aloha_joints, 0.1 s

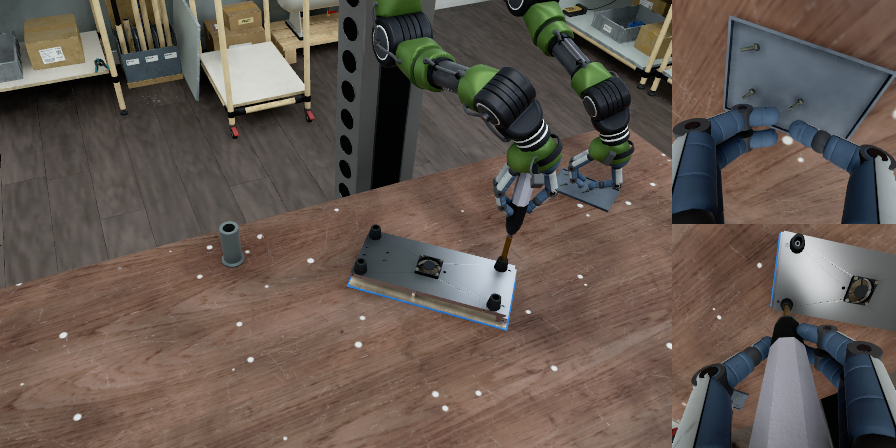R joints 13 16 89 36 -84 120, 601 -269 965, 2 1 -100, -64 -77 -2, 19, tips 0 -17 145, 12 20 146, -12 18 146. L joints -17 12 67 -23 -60 -126, 526 105 787, -18 -10 -98, 85 48 -20, 8, tips 0 13 129, 12 -12 130, -12 -12 131. Torso joints 743. Base. Camera 1071 -1044 1683, -59 44 -68, 59 81 2
[-0.289, 0.206, 1.167, -0.398, -1.054, -2.194, 0.07, 0.000, 0.013, 0.129, 0.012, -0.012, 0.130, -0.012, -0.012, 0.131, 0.219, 0.280, 1.556, 0.625, -1.470, 2.102, 0.15, 0.000, -0.017, 0.145, 0.012, 0.020, 0.146, -0.012, 0.018, 0.146, 0.743, 0.000, 0.000, 0.000]

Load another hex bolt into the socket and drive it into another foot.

[-0.289, 0.205, 1.168, -0.397, -1.053, -2.195, 0.07, 0.000, 0.013, 0.129, 0.012, -0.012, 0.130, -0.012, -0.013, 0.131, 0.219, 0.279, 1.546, 0.625, -1.461, 2.096, 0.03, 0.000, 0.011, 0.131, 0.012, -0.006, 0.134, -0.012, -0.005, 0.136, 0.743, 0.000, 0.000, 0.000]
